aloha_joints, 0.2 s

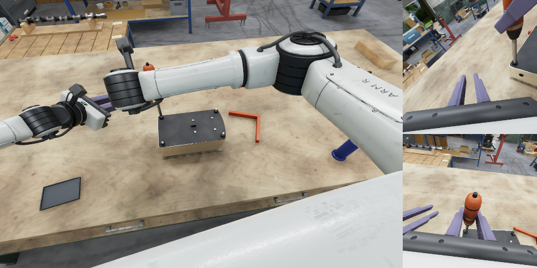R joints 82 6 -95 88 -150 90 98, 612 -3 981, 77 -16 -62, -20 -98 -1, 32. L joints 76 43 -104 85 -145 12 -151, 670 127 905, 70 -50 -51, -70 -64 -32, 22. Torso joints 398. Base. Head -16 55. Camera 140 -20 1357, 56 -16 -82, -28 -96 0
[1.328, 0.745, -1.808, 1.485, -2.537, 0.201, -2.641, 0.17, 1.423, 0.112, -1.652, 1.542, -2.611, 1.569, 1.704, 0.25, 0.398, 0.000, 0.000, 0.000, -0.280, 0.953]

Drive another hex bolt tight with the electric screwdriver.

[1.328, 0.746, -1.807, 1.486, -2.537, 0.201, -2.641, 0.17, 1.423, 0.112, -1.650, 1.544, -2.609, 1.569, 1.703, 0.00, 0.399, 0.000, 0.000, 0.000, -0.279, 0.953]
